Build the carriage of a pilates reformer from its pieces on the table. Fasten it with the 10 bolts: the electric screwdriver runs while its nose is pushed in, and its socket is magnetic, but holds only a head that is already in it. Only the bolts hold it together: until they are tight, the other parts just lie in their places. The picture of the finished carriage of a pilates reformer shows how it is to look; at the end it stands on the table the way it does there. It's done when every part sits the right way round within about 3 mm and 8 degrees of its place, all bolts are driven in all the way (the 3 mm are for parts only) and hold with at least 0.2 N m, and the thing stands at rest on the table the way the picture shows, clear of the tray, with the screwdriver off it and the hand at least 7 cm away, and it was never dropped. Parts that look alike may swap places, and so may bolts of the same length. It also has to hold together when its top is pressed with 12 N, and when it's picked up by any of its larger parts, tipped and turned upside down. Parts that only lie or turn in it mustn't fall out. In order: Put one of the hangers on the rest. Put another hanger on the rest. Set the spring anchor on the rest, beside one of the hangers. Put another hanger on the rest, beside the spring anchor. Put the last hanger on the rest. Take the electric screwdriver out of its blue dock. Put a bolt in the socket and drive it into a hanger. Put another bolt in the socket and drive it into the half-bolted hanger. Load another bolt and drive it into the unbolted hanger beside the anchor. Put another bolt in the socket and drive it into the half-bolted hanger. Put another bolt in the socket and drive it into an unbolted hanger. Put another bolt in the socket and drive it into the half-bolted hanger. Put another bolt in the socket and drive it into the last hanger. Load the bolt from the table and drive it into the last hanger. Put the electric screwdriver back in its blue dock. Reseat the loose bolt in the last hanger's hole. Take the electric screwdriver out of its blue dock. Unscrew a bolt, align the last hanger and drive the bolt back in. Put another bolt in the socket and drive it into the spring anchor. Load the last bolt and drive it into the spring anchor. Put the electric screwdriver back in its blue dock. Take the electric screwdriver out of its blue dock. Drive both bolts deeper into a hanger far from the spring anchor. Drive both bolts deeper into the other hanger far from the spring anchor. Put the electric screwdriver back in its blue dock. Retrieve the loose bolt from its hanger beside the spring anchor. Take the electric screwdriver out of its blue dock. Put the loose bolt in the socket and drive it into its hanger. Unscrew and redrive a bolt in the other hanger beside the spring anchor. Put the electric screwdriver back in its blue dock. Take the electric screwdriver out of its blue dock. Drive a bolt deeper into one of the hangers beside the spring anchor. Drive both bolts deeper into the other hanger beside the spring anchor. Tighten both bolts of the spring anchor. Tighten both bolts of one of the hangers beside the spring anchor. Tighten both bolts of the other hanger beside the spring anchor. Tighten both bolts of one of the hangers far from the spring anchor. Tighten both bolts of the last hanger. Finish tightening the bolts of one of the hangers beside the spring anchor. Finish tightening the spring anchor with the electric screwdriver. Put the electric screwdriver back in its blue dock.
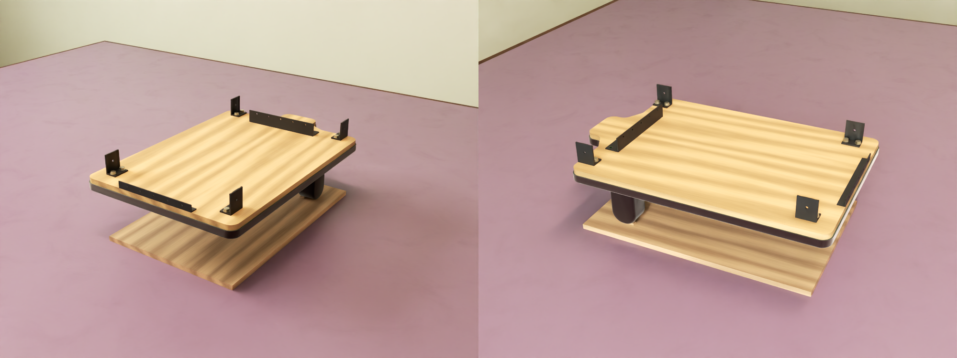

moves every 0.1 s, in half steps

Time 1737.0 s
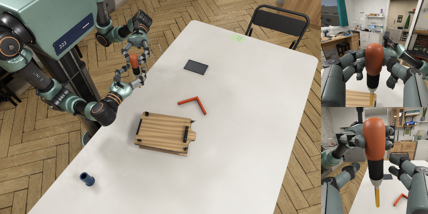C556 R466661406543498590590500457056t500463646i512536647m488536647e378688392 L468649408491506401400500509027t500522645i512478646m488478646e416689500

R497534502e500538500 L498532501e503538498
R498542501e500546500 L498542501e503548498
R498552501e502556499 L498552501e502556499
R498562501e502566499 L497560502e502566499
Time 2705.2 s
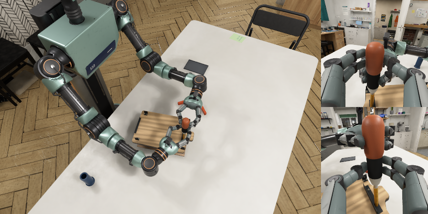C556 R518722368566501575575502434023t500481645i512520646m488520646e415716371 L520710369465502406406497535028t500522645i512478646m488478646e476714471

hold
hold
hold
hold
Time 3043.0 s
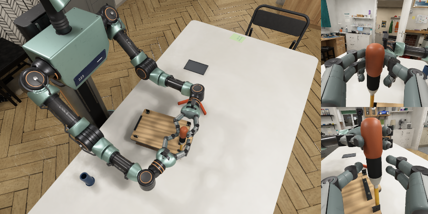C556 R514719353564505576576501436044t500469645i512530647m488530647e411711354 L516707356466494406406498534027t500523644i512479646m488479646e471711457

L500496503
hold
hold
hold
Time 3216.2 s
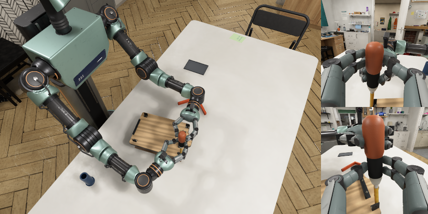C556 R513721350567504574574496433023t500481644i512521646m488521646e409711353 L515709353464497407407501536028t500522645i512477646m488477646e471709454

R497502500 L497504502
R498506501 L498510504
R498510501 L498512504
R499510498 L500514503
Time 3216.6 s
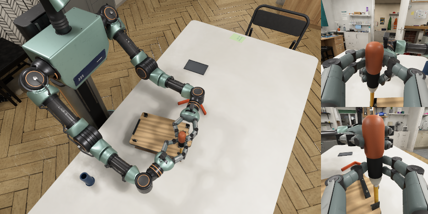C556 R513722350567503574574496433023t500481644i512521646m488520646e410711353 L515710353464497407407501536028t500522645i512477646m488477646e471709454

R499510498 L498512501
hold
Lm500525489
Lm500524490
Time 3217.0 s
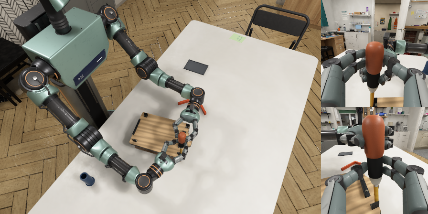C556 R513723350567503575575496434023t500481644i512521646m488521646e410710353 L515711352464497407407501536028t500522645i512478645m488478645e472708454

Lt500469485
hold
hold
R499500498 L497502502
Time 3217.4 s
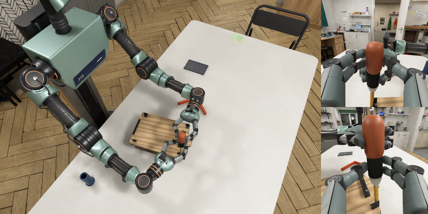C556 R513723350567503575575496434023t500481644i512521646m488521646e410710353 L515711353464497407407502536028t500522645i512478645m488478645e472708454

R497494500 L497498502
R497492500 L498496501
R497492500 L498496504
R497492500 L498496504
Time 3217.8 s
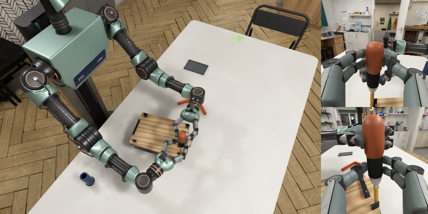C556 R513722350567504574575496433023t500481644i512521646m488520646e410711353 L515710352464497407407501536028t500522645i512478645m488478645e471709454

hold
hold
hold
hold
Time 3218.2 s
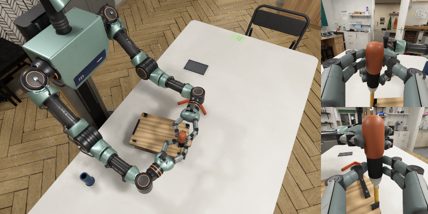C556 R513722350567504574575496433023t500481644i512521646m488520646e410711353 L515710352464497407407501536028t500522645i512478645m488478645e471709454

hold
Rm500473487
hold
R497496500
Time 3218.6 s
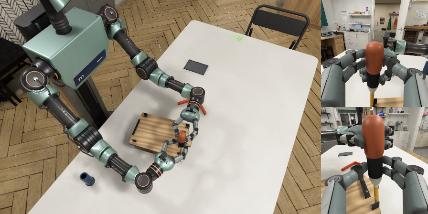C556 R513722350567504574575496433023t500481644i512521646m488520646e410711353 L515710352464497407407501536028t500522645i512478645m488478645e471709454

R497498500 L497502502
R497502500 L497506502
R496506501 L498510504
R498508501 L498510504
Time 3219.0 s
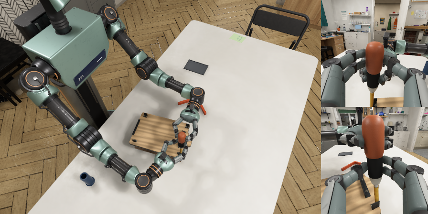C556 R513723350567504574574496433022t500481644i512521647m488521646e410711353 L515710352464497407407501536028t500523645i512478645m488478645e471709454

L500508503t500468484i500524491
hold
hold
hold
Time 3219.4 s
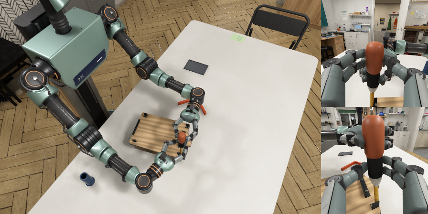C556 R513723350567503574575496433022t500481644i512521646m488520646e410711353 L515711352464497407407501536028t500522645i512478645m488478645e472708454

hold
hold
hold
R497496500 L498500504
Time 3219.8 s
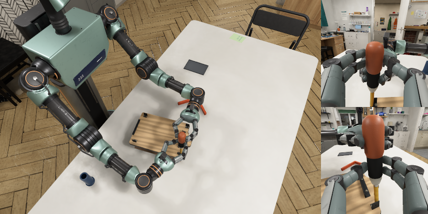C556 R513723350567503574574496433022t500481644i512521646m488520646e410711353 L515711353464497407407501536028t500522645i512478645m488478645e472708454

R497492500 L498496504
R497490500 L498494501
R497492500 L498496501
hold
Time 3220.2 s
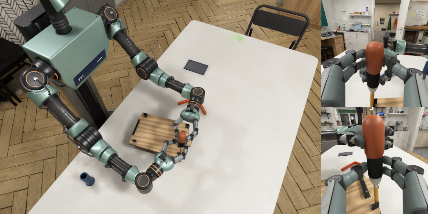C556 R513722350567504574574496433022t500481644i512521646m488520646e410711353 L515710352464497407407501536028t500522645i512478645m488478645e471709454

Lm500524491
hold
hold
L498500504
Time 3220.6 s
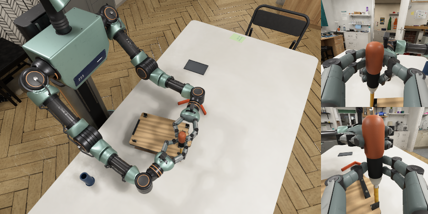C556 R513722350567504574574496433023t500481644i512521646m488520646e410711353 L515710352464497407407501536028t500522645i512478645m488478645e471709454

hold
hold
hold
hold
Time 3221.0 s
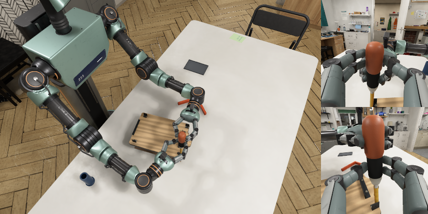C556 R513722350567504574574496433023t500481644i512521646m488520646e410711353 L515710352464497407407501536028t500522645i512478645m488478645e471709454

R498500501 L498504504
R498504501 L498508504
R498506501 L500510503
R497506500 L498508501
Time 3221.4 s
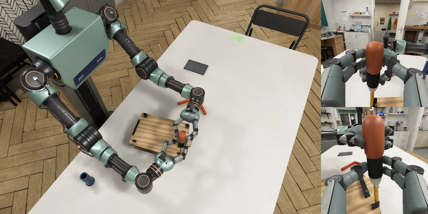C556 R513723350567504574574496433022t500481644i512521647m488520646e410711353 L515710352464497407407501536028t500522645i512478645m488478645e471709454

Rt500530485
Rm500472487 L498506504
L500504503
R498502501
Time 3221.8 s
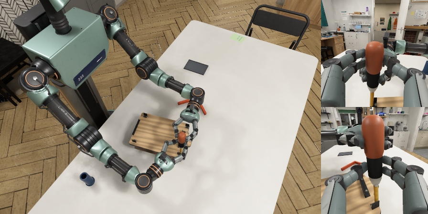C556 R513723350567504574574496433023t500481645i512520646m488520646e410711353 L515711352464497407407501536028t500522645i512478646m488478646e472708454

hold
hold
hold
R497500502
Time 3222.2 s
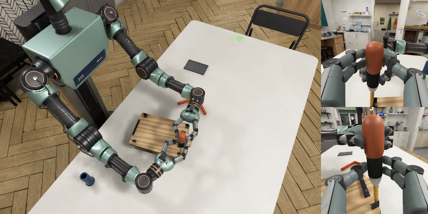C556 R513723350567504574574496433023t500481645i512520646m488520646e410710353 L515711352464497407407501536028t500522645i512478646m488478646e472708454

R498494501 L498498504
R498492501 L498494504
R498490501 L498494501
R497492502i500473489 L498496501
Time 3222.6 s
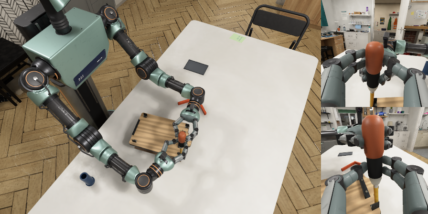C556 R513722350567504574574496433023t500481645i512520646m488520646e410711353 L515710352464497407407501536028t500522645i512478646m488478646e471709454

hold
hold
hold
hold
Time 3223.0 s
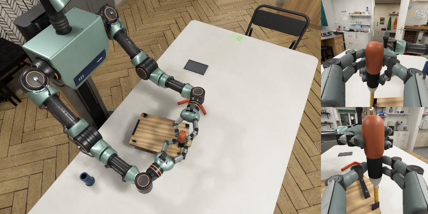C556 R513722350567504574574496433023t500481645i512520647m488520646e409711353 L515710353464497407407501536028t500522645i512478646m488478646e471709454

hold
hold
Rt500525488i500478491m500478490 L497498502
R498496501500494500500t500510496i500491497m500491497 L497498502500494500500
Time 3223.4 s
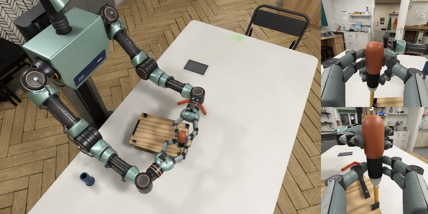C556 R513722350567504574575496433023t500481645i512520647m488520646e409711353 L515710353464497407407501536028t500522645i512478646m488478646e471709454

R498494501500488500500t500499500i500501500m500501500 L495496504500488500500
R497494502500488500500t500498500i500502500m500502500 L495496504500490500500
R497494502t500497500i500503500m500503500
R497494502t500497500i500504500m500504500 L497494502
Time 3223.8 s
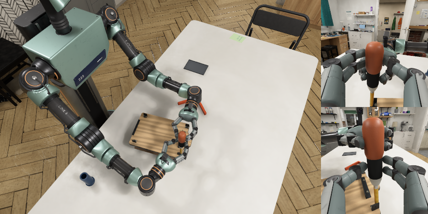C556 R513721349562503579579496438029t500477645i512523647m488523646e413706351 L515710353470498405405501530028t500522645i512477646m488477646e468713455

R498496504t500492500i500508500m500508500
R498496504i500506500m500506501 L498492501
R497496502m500504500
R497494502 L497490502
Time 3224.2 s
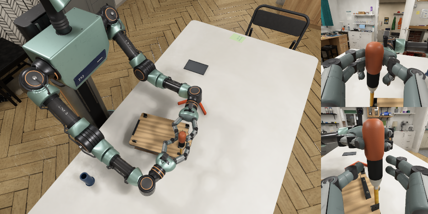C556 R513721349562504579579497438043t500470645i512530647m488529646e413706351 L515709353469498405405501530028t500522645i512477646m488477646e468713455

L497488502
R496492505t500499500 L497488502
R495492504 L498488504
R497492502500504500500 L498492504500502500500
